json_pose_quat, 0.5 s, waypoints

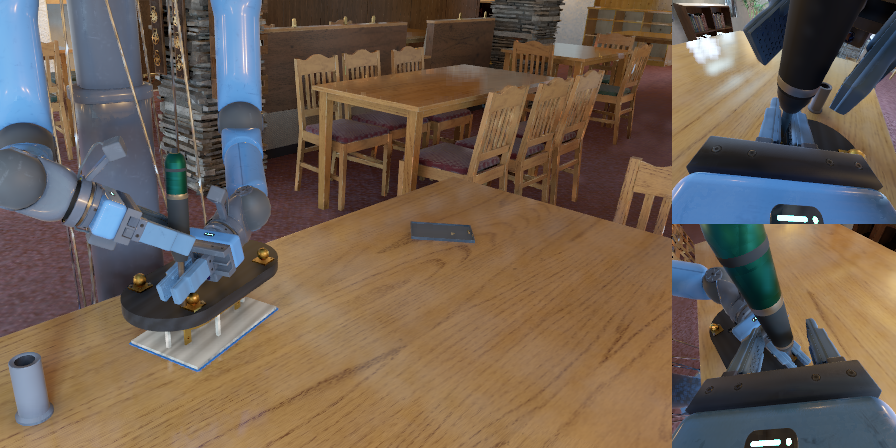R 514 -109 215, 15 86 -48, 99 -14 6, 60. L 529 -128 139, 50 -83 -24, -86 -50 -5, 14. Base. Camera 1291 -403 573, -74 55 -38, 58 81 3
{"right": {"position": [0.514, -0.109, 0.215], "rotation": [0.312, -0.641, -0.576, -0.401], "gripper": 0.060}, "left": {"position": [0.529, -0.128, 0.139], "rotation": [0.290, 0.675, -0.405, 0.544], "gripper": 0.014}, "base": [0.000, 0.000, 0.000]}

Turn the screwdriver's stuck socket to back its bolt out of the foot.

{"right": {"position": [0.514, -0.109, 0.216]}, "left": {"position": [0.528, -0.126, 0.138], "rotation": [0.290, 0.676, -0.404, 0.543], "gripper": 0.000}, "base": [0.000, 0.000, 0.001]}
